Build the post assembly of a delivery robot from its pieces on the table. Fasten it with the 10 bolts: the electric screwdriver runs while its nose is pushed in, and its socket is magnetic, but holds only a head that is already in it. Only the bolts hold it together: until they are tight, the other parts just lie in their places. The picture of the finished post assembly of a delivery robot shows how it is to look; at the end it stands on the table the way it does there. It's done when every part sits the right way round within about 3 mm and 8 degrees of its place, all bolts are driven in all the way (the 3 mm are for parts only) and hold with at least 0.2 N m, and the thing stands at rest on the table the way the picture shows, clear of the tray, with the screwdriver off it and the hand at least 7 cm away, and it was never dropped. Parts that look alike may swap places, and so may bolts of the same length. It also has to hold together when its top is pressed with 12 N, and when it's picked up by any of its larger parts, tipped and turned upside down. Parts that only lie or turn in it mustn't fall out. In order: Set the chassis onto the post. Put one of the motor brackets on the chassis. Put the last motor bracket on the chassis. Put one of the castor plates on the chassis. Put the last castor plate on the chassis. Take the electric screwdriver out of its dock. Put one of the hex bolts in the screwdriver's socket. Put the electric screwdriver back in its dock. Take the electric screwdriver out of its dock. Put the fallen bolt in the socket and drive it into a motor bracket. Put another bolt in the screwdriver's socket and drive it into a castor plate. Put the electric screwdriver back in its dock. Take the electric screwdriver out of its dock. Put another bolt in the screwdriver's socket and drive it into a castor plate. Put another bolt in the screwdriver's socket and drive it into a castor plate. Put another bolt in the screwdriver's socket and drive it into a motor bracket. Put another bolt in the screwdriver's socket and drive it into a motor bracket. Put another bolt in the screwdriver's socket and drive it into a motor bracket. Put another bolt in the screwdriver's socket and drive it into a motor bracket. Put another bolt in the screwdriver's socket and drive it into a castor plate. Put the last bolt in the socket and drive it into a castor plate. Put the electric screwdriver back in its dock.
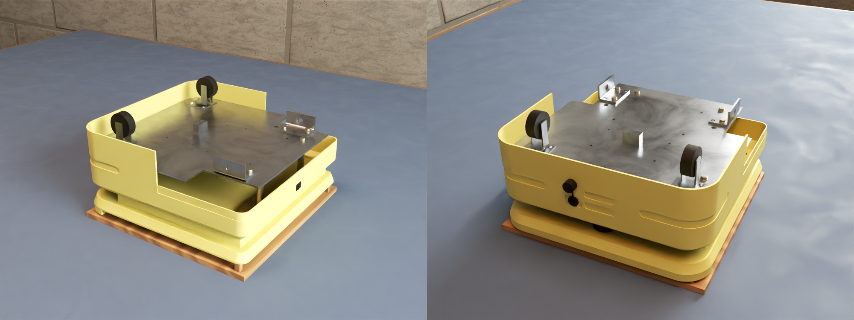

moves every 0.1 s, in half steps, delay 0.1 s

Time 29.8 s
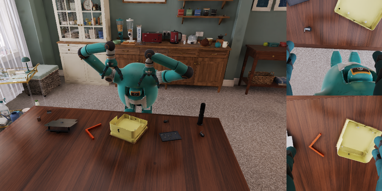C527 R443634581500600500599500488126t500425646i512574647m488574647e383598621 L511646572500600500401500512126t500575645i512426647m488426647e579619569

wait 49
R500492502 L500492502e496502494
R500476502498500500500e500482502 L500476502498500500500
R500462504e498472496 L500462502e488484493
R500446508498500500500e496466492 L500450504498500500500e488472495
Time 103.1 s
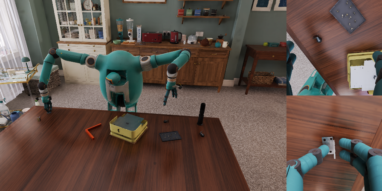C527 R290726613501600499489501599016t500483646i512516646m488516647e311607653 L550664550500600500440500420126t500575645i512426647m488426647e584599616

hold
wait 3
Rt500505500i500496500m500495500
hold
Rt500506500i500495500m500495500
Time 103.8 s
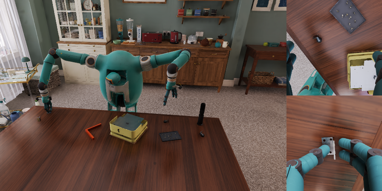C527 R290726613501600499489501599010t500486646i512513646m488513647e311608653 L550664550500600500440500420126t500575645i512426647m488426647e584599616

Rt500505500i500495500m500495500
Rt500505500i500495500m500495500
Rt500505500i500495500m500495500
Rt500504500i500495500m500495500
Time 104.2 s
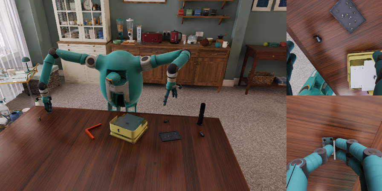C527 R290726613501600499489501599000t500491646i512509647m488508647e311608653 L550664550500600500440500420126t500575645i512426647m488426647e584599616

Rt500503499i500499499m500498499
Rt500506497i500497498m500496498
Rt500509495i500494497m500494496
Ri500493497m500493496
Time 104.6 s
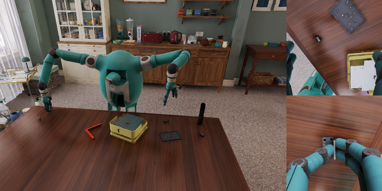C527 R290726613501600499489501599000t500492646i512508647m488508647e311608653 L550664550500600500440500420126t500575645i512426647m488426647e584599616

Rt500509496i500492497m500492497
hold
hold
R500494500i500493497
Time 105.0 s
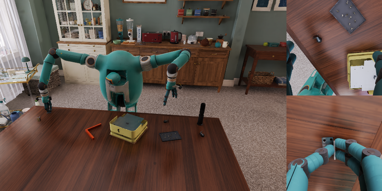C527 R290726613501600499489501599000t500493646i512508646m488507647e311608653 L550664550500600500440500420126t500575645i512426647m488426647e584599616

R500484500m500493497
R500472500
R499468501
R500474503
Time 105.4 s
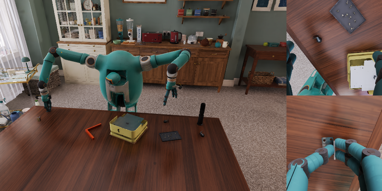C527 R289722613500600499489501599000t500493646i512508646m488507647e312605654 L549664550500600500440500420126t500575645i512426647m488426647e584599616

R501484501
R500492500
hold
hold
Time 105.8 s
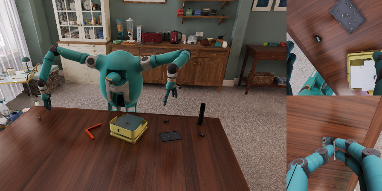C527 R290719613501600499489501599000t500493646i512508646m488507647e312602655 L550664550500600500440500420126t500575645i512426647m488426647e584599616

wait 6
E508503
E530510
E562519
E595529
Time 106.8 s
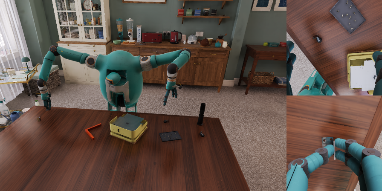C527 R290719613501600499489501599000t500493646i512508646m488507647e312602655 L550664550500600500440500420126t500575645i512426647m488426647e584599616

E622537
E639543
E644544
E637542
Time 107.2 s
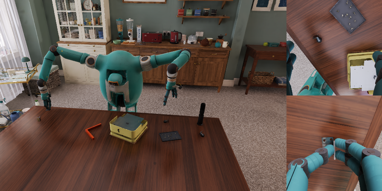C527 R290719613501600499489501599000t500493646i512508646m488507647e312602655 L550664550500600500440500420126t500575645i512426647m488426647e584599616

E619537
E591528
E555517
hold
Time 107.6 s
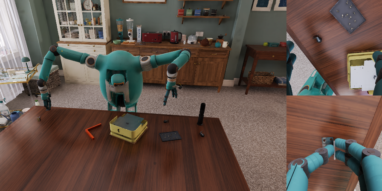C527 R290719613501600499489501599000t500493646i512508646m488507647e312602655 L550664550500600500440500420126t500575645i512426647m488426647e584599616

hold
hold
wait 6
R500498500
R501486498
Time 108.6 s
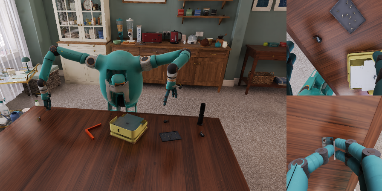C527 R290719613501600499489501599000t500493646i512508646m488507647e312602655 L550664550500600500440500420126t500575645i512426647m488426647e584599616

R499470497
R499450497
R500436500
R502428501e519462530
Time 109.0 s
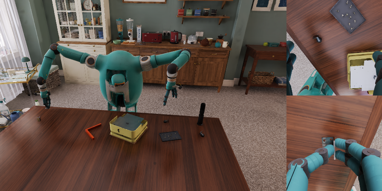C527 R289713613500600499489501599000t500493646i512508646m488507647e314598657 L549664550500600500440500420126t500575645i512426647m488426647e584599616

R503430499
R502448501
R501470503
R498486499
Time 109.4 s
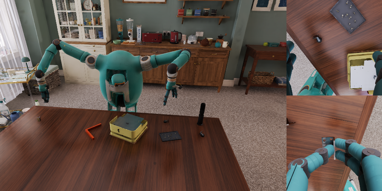C527 R290698613500600499489501599000t500493646i512508646m488507647e318591663 L550664550500600500440500420126t500575645i512426647m488426647e584599616

hold
R500498500
hold
R500500500
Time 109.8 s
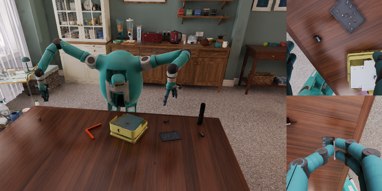C527 R290696613501600499489501599000t500493646i512508646m488507647e318590663 L549664550500600500440500420126t500575645i512426647m488426647e584599616

hold
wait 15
R505500498
R520498492500498500500
R542498484500494500500
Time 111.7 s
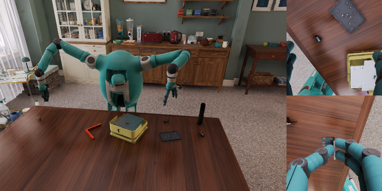C527 R291696613501600499489501599000t500493646i512508646m488507647e319590663 L549664550500600500440500420126t500575645i512426647m488426647e584599616

R566498477500492500500e503500510
R585494472500488500500
R601488469500484500500m500492497e501504509
R611480471500482500500e497510509
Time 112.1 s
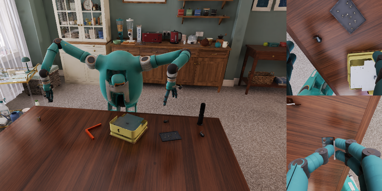C527 R304696608500600499482501598000t500493646i512508646m488507647e319589664 L549664550500600500440500420126t500575645i512426647m488426647e584599616

R610476474500482500500
R596474482500482500500e494512500
R575478487501486498500
R548484492501490498500
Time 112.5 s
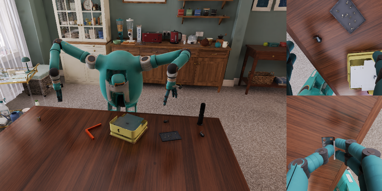C527 R327691603500600499469501595000t500493646i512508646m488507647e318591665 L550664550500600500440500420126t500575645i512426647m488426647e584599616

R522494498
hold
hold
hold
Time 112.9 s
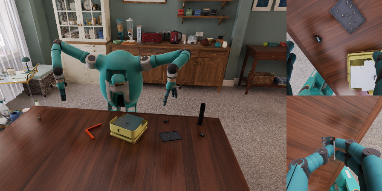C527 R333689602500600500465500594000t500493646i512508646m488507647e318592665 L550664550500600500440500420126t500575645i512426647m488426647e584599616

hold
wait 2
R505500491500498500500
R515500476500496500500
R528500453499492502500t500508496
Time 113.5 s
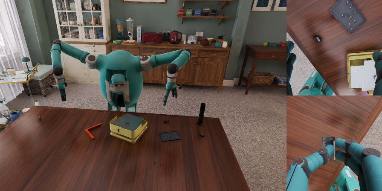C527 R334689601500600500464501593000t500493646i512508646m488507647e317592664 L550664550500600500440500420126t500575645i512426647m488426647e584599616

R542502432499488502500
R551504425500486500500
R557504425500486500500
R566502431500486500500e492544405
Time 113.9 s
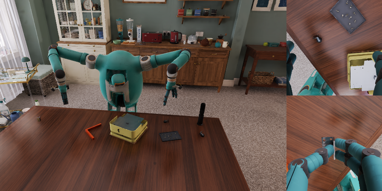C527 R344689586500600500456500590000t500492645i512508646m488507647e313601650 L549664550500600500440500420126t500575645i512426647m488426647e584599616

R570502436499488502500
R578500444499488502500
R582494451498488499500
R588502464500488500500
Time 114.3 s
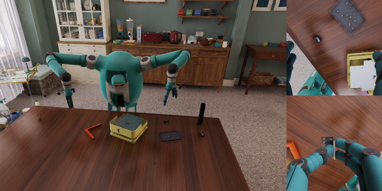C527 R360689572499600499447500585000t500492645i512508646m488507647e312610629 L549664550500600500440500420126t500575645i512426647m488426647e584599616

R591504474500488500500e533528412
R592504481500488500500
R595504486500490500500
R596508493502490501500
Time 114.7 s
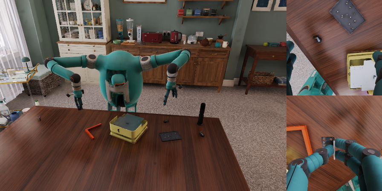C527 R380690567499600500440500580000t500492645i512508646m488507647e319617610 L550664550500600500440500420126t500575645i512426647m488426647e584598616

R597502497500488500500
R597500504501486498500e560514429
R598500513501486498500
R594500518500486500500
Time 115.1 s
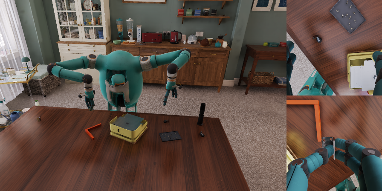C527 R402690567499600500433499574000t500492645i512508646m488507647e331622592 L549664550500600500440500420126t500575645i512426647m488426647e584599616

R590502522500486500500
R588500526500486500500
R589502531500484500500
R590504522500482500500
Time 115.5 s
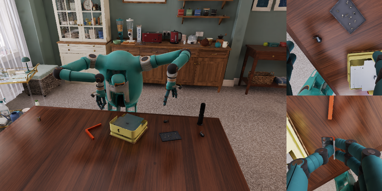C527 R422691572498600500425499566000t500492645i512508646m488507647e347625579 L549664550500600500440500420126t500575645i512426647m488426647e584599616

R592504511503482499500
R593502496503484499500
R594502483500484500500
R593502479500484500500
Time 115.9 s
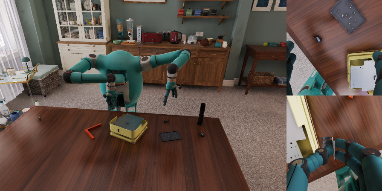C527 R443691573498600501417498555000t500492645i512507646m488507647e367628570 L549664550500600500440500420126t500575645i512426647m488426647e584599616

R590502480500486500500
R579510482501488498500
R561522486499490497500
R538532490498494499500
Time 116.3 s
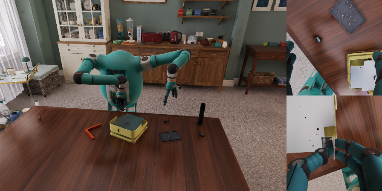C527 R461693569498600502412497547000t500492645i512507646m488507647e386629566 L550664550500600500440500420126t500575645i512426647m488426647e584599616

R516538497
R504534500
R501522498
R498512499
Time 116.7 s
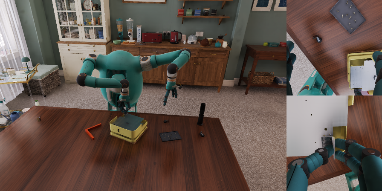C527 R465701568497600501411497545000t500493645i512507646m488507647e392633567 L549664550500600500440500420126t500575645i512426647m488426647e584599616

hold
R500500500
hold
R500500500500498500500
Rm500492496
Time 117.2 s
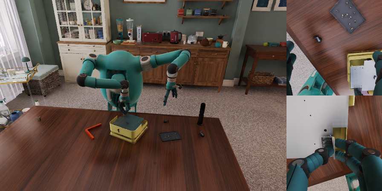C527 R465702568498600501411498545000t500493645i512507646m488507647e392634567 L550664550500600500440500420126t500575645i512426647m488426647e584599616

hold
hold
Rm500493497
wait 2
R503502499
R503506497502500501500
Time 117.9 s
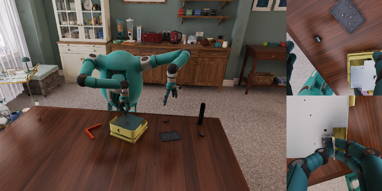C527 R465702568498600501410497544000t500492645i512507646m488506646e392634567 L550664550500600500440500420126t500575645i512426647m488426647e584599616

R501508496504498501500
R501508498
R501506498502498501500
hold
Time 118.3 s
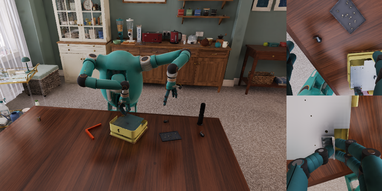C527 R465703568497600502410496544000t500492645i512507646m488506646e393635567 L550664550500600500440500420126t500575645i512426647m488426647e584599616

hold
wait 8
R500502500
R500504500501500498500
R501504498
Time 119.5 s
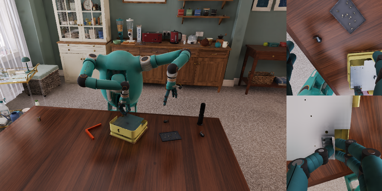C527 R465704568497600503410496543000t500492645i512507646m488506646e393635567 L550664550500600500440500420126t500575645i512426647m488426647e584599616

R501504498
R502504501
R502504501
R500504500t500508497
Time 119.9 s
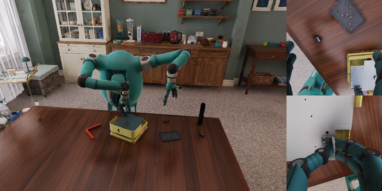C527 R465704567498600503410496543000t500493645i512507646m488506647e393636567 L550664550500600500440500420126t500575645i512426647m488426647e584599616

hold
R500504500
hold
hold
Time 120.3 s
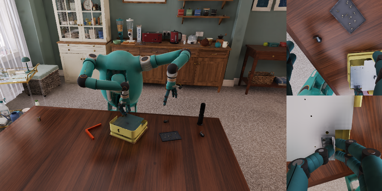C527 R465705568498600503410496543000t500493645i512508646m488507647e393636567 L549664550500600500440500420126t500575645i512426647m488426647e584599616

hold
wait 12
R500502500502500501500
R501500498
R501498498502498501500
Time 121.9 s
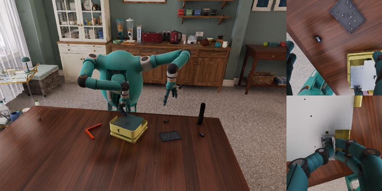C527 R465705568497600504410496543000t500493645i512508646m488507647e393636567 L549664550500600500440500420126t500575645i512426647m488426647e584599616

R500496500504498501500
R500496500
R500496500501500503500
hold
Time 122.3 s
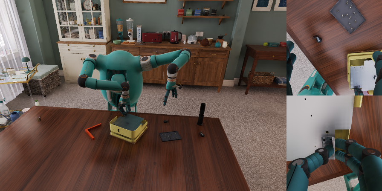C527 R465704567497600506409495542000t500493646i512508646m488507647e393636567 L550664550500600500440500420126t500575645i512426647m488426647e584599616

hold
hold
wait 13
R500502500499502497500
hold
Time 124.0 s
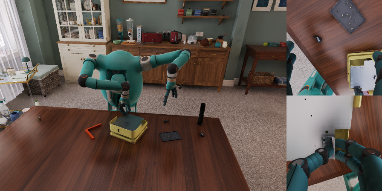C527 R465704567496600506410494542000t500493646i512508646m488507647e394636567 L550664550500600500440500420126t500575645i512426647m488426647e584599616

R497504501
R497506501501500498500
R500506500
R500504500
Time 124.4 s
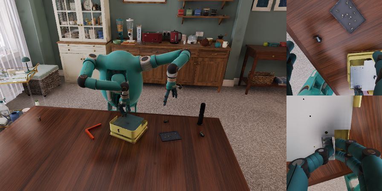C527 R465705568497600505410495543000t500493646i512508646m488507647e392636567 L550664550500600500440500420126t500575645i512426647m488426647e584599616

hold
R500502500
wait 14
Rt500507497i500495498m500494497
Rt500502499i500498499m500498499
Rt500499500i500501500m500501500
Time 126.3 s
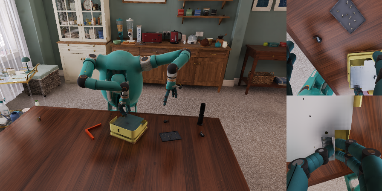C527 R465705568498600505410495543000t500493646i512508646m488507647e392637567 L550664550500600500440500420126t500575645i512426647m488426647e584599616

Rt500498500i500502500m500502500
Rt500497500i500503500m500503500
Rt500496500i500504500m500504500
Rt500495500i500504500m500505500
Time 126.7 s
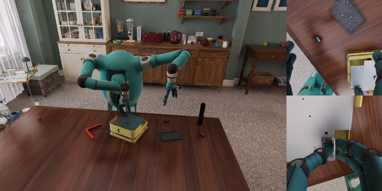C527 R465705568497600506410495543003t500490646i512510646m488509647e392637567 L550664550500600500440500420126t500575645i512426647m488426647e584599616

Ri500502500
Ri500501500m500502500
hold
hold
hold
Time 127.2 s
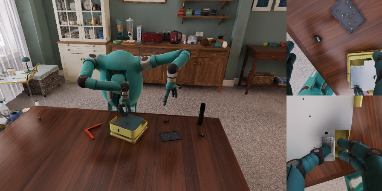C527 R465705568498600506410495543011t500485646i512513646m488513647e392637567 L550664550500600500440500420126t500575645i512426647m488426647e584599616

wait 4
R500498500
R500492500i500501500
R500478500t500491500i500509500m500509500
R501464498t500486500i500515500m500515500
R503448499m500513500
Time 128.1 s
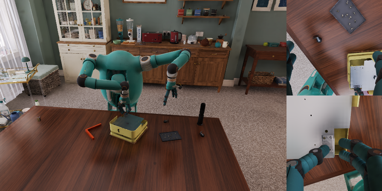C527 R465700567498600505410496543025t500478646i512520646m488520647e392634567 L550664550500600500440500420126t500575645i512426647m488426647e584599616

R502436501
R502440501i500503500
R500458500
R500476500
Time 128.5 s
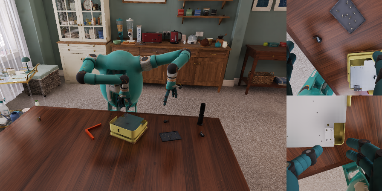C527 R465689568498600505410496543039t500472646i512528647m488528647e392628566 L550664550500600500440500420126t500575645i512426647m488426647e584599616

hold
hold
hold
hold
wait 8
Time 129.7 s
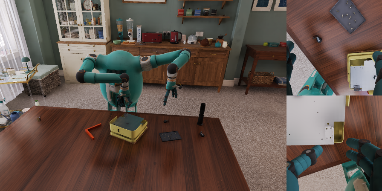C527 R465687568498600506410495543039t500471646i512528647m488528647e392627566 L550664550500600500440500420126t500575645i512426647m488426647e584599616

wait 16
B500496500
B500489500
B501481500
B501475500
